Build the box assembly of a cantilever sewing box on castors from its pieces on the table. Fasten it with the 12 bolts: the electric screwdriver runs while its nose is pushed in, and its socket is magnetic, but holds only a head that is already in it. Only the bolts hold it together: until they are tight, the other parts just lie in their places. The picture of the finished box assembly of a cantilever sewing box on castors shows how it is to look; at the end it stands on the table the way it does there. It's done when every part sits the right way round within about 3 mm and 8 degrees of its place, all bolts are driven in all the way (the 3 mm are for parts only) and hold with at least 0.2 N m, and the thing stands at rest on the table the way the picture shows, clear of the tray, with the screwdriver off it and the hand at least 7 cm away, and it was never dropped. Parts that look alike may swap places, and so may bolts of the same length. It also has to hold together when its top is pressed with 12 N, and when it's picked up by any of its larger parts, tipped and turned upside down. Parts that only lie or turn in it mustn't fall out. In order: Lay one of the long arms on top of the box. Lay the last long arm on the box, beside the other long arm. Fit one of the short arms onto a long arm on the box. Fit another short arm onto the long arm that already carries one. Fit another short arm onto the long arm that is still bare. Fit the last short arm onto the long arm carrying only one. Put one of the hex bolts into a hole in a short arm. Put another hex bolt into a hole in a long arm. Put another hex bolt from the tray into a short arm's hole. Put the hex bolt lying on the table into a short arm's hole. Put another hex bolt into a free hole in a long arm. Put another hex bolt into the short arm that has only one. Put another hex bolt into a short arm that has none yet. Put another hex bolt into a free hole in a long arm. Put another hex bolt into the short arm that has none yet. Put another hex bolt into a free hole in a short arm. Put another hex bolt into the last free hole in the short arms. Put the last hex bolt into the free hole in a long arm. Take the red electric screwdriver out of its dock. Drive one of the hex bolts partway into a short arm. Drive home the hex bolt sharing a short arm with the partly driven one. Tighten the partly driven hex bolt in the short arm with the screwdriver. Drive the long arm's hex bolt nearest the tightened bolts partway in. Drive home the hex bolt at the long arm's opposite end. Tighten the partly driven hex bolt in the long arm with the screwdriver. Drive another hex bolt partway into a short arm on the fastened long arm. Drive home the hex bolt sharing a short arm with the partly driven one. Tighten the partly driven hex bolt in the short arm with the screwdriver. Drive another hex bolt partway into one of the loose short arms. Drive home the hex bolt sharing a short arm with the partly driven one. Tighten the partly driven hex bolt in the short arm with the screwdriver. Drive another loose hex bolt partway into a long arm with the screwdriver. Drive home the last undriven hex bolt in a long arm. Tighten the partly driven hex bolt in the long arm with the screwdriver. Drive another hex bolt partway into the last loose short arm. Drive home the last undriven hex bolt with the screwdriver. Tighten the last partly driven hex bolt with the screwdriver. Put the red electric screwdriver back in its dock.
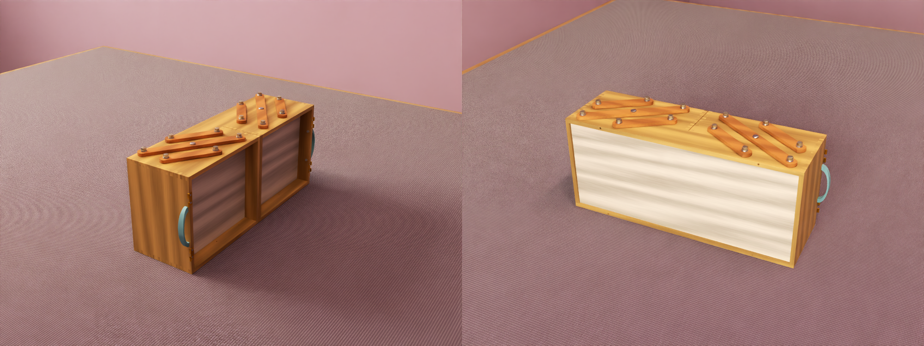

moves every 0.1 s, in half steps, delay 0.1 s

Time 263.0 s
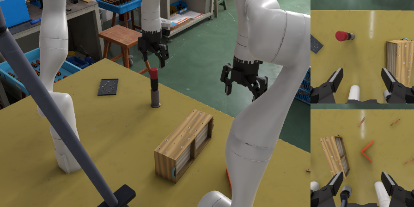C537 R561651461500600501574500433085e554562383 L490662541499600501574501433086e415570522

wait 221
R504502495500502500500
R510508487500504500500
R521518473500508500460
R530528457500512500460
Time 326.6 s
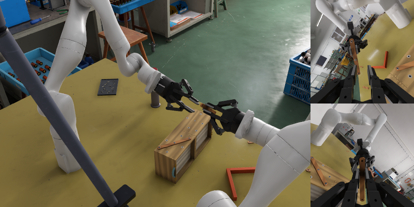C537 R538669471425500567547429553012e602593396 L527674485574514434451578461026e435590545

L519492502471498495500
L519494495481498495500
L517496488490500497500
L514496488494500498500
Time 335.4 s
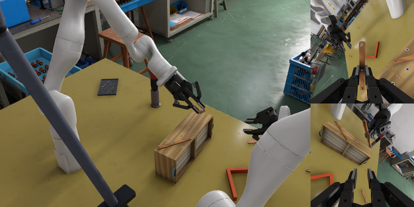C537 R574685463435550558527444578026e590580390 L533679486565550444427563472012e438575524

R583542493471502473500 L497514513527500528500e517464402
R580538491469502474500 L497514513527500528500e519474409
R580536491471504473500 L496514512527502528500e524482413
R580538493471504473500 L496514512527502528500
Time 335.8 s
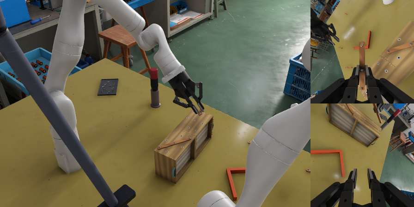C537 R592693461448571546519457588026e586580395 L533682489553571455416552483012e442568505

R584540496471504473500 L497516513527502528500e527494428
R580540493472504474500 L497518513528500529500e534500425
R580538491472504474500 L496516512528502529500
R578542489471504473500 L495516514528502529500
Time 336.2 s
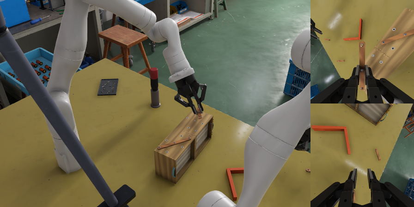C537 R609700460464588532515471595026e584581403 L532685492538587469408537492012e448567490

R578544489472504471500 L493520515528502529500e543514447
R578544489472504471500 L495522514527502531500
R578542489472504471500 L495522514525500529500
R573544490475504473500 L495524514525500527500
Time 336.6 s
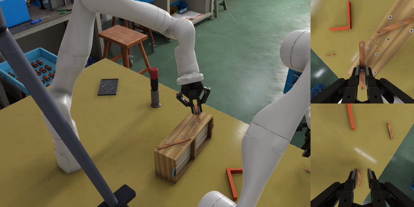C537 R626708457483597515515488598026e582586413 L532689495519597487402519498012e455569480

R564546489477504477500 L494528511522502524500
R547546491483502482500 L495530506517502518500
R527542498488500489500 L496530502509502512500
R514534498 L498526499504500505500
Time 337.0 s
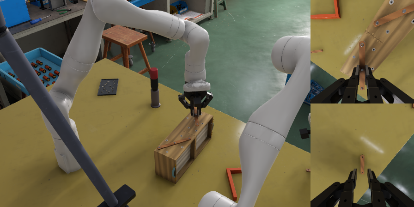C537 R638717455497600501516499599026e581594424 L531694497505600500400505500012e464574473

R504524501 L498520499
R500512500
hold
L500500500
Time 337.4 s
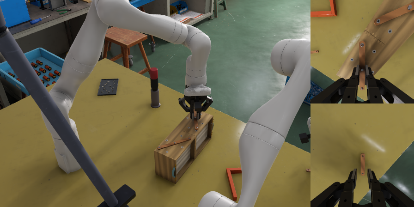C537 R639721455499600500516501599026e582597427 L531697497504600501400504500012e467575472

R500500500
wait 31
R500504500
R499510502
R499518502
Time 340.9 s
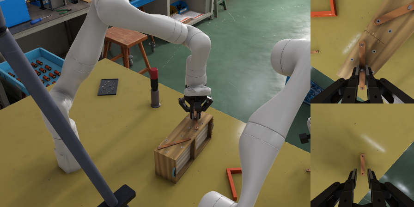C537 R639722456499600500516500599026e582597427 L531697497504600501400504500012e467575472

R499524502
R500528500
R501530498
R501526498501500498494
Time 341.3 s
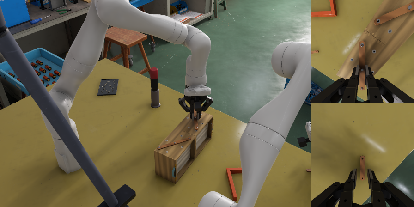C537 R639727456499600500516501599026e584600428 L531697497504600501400504500012e467575472

R500518500
R500508503
R500502503500500500505
R499502502
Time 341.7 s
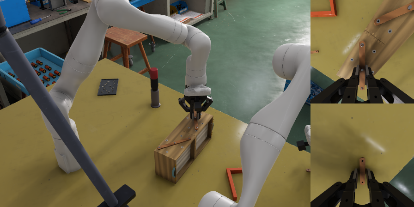C537 R639730456499600500516500599020e585601429 L531697497504600501400504500012e467575472

hold
R500500500498500499495
hold
R500500500500500500500
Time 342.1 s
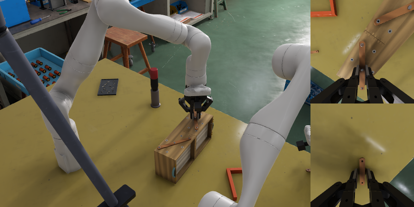C537 R639730456500600499516501599020e584602429 L531697497504600501400504500012e467575472

R501500498500500500505
hold
hold
hold
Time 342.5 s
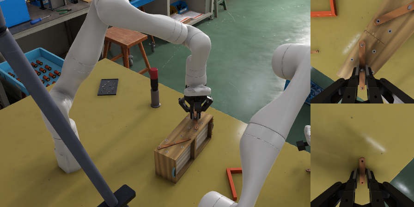C537 R639730456500600499516501599017e584602429 L531697497504600501400504500012e467575472

hold
R500500500500500500493
hold
hold
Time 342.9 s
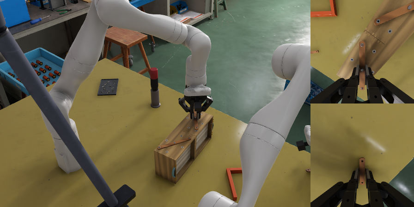C537 R639730456500600499516501599012e584602429 L531697497504600501400504500012e467575472

hold
hold
R500500500500500500496
hold
hold
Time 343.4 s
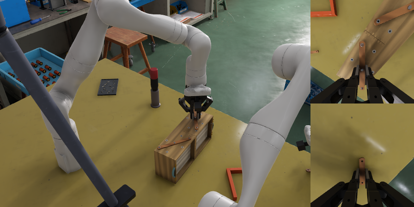C537 R639730456500600499516501599012e584602429 L531697497504600501400504500012e467575472

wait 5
L500502500
L500504500
L500508500
L500508500
L497508500
hold
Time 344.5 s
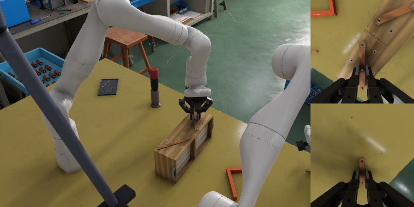C537 R639730456500600499516501599012e584602429 L531698497504600501400504500012e467576472

hold
L500502500
L500506500
L500508500
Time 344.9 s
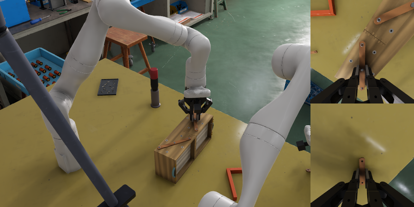C537 R639730456500600499516501599012e584602429 L531699497504600501400504500012e467576472

L498510499
hold
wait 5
Le502502511
hold
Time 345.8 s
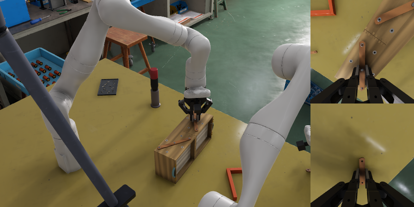C537 R639730456500600499516501599012e584602429 L531699497504600501400504500012e468576472

hold
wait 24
L498508499
L498506499500500500514
R500494500 L498506499500500500506
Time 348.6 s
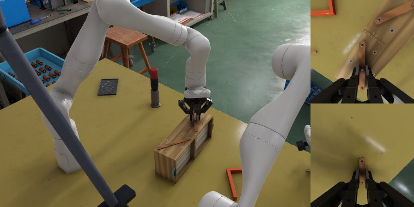C537 R639730456500600499516501599012e584602429 L531699497504600501400504500012e467576474

R497488500
R494476501502502501500 L498502499
R488468503504502505500 L504498498
R472458507507504510500 L501490498
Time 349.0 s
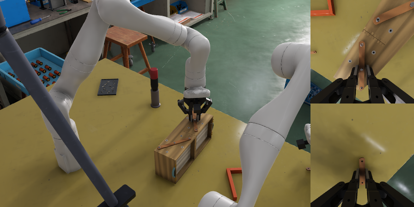C537 R639728456499600500516500599012e583600428 L530699497504600500400504500019e467576474

R453454512511506516500 L501478498498502496500
R435454519517510521500 L500470500494506491500
R422458523522512527500e499466459 L498470499490508487500
R415458523523514530500 L495474496485512481500
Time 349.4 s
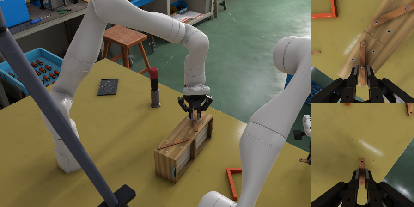C537 R630719458490599508521495598012e582593422 L531696497507600499400507502018e464574475

R409458524523514533500 L496478499481514475500
R410458522521512531500 L493482500479516471500e438474568
R418462518521510531500 L494482495477516470540e435480581
R420462519520510530500 L494482495479516469540e437486583
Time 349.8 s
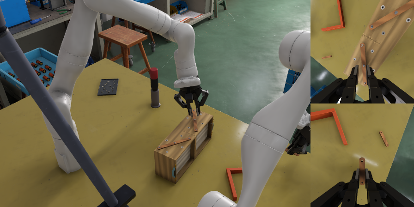C537 R612710463471592525532485593012e582586414 L529691496521597485403523509018e454569484

R420464519519512532500 L494484495480516470540e444494580
R417464523519510532500 L493484500482514471540e447500580
R421464521519510532500 L494484498482512471540e447504583
R421462518517510531500 L494484498482512471523e448512588
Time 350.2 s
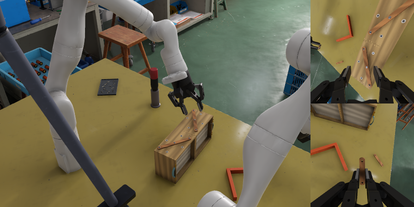C537 R595703467455580539543481588012e583583407 L528688495538587470411544516063e442567500

R421464518517510531500 L494486498483512469500e446520597
R423464519517508531500 L494484498483512469500e443532608
R423464519516506532500 L494484495481512468500e437546623
R421464518516506532500 L495484496483512467500e430564635
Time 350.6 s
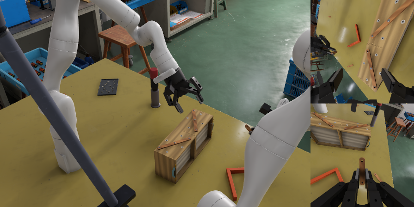C537 R578695471442564551553481583012e585582402 L526684495551574457424562517086e431570518

R418462518516508535500 L494484498482512464500e422584642
R415460518518508536500 L494480498484510462500
R417460520516506538500 L493480500484510462500
R414462520516504538500 L491482498484510462500
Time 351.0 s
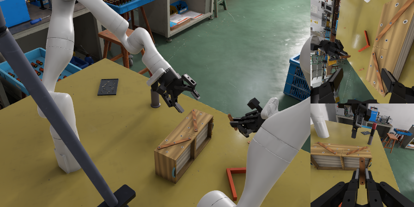C537 R561687475432542560561486578012e588584401 L525681494563555446443580515086e416584544

R413462522515504537500 L493484500484508462500
R411460520515504537500 L491482496484506462500e438648598
R421462518515502534500 L491480498486504462500
R433470515511502528500 L491482498486504462500
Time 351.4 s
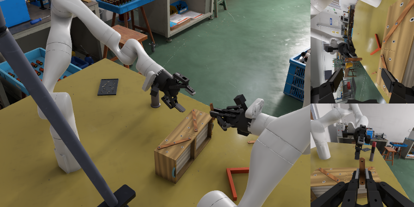C537 R543678480426517565565494575012e594590404 L523677494571531437467594509086e403610565

R453478512509502522500 L494484495487504465500
R465486506506500515500 L499486494487504467500
R485494503 L506488489489504474500
L510494487493502482500
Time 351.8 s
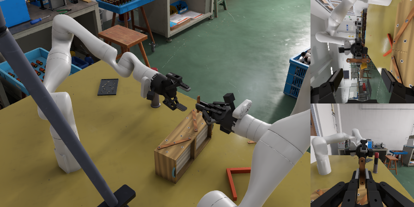C537 R532673482426500567567500574012e598597409 L521674493574507433492600501086e395640576

L512496484497500490500
L511498488498500496500
R500500500 L506498492
hold
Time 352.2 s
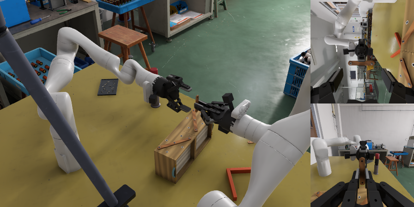C537 R532673482425500567567500575012e598598410 L523673491574498432501600498086e397653578

hold
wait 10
L501500498
L504500495
L507500490503500500500
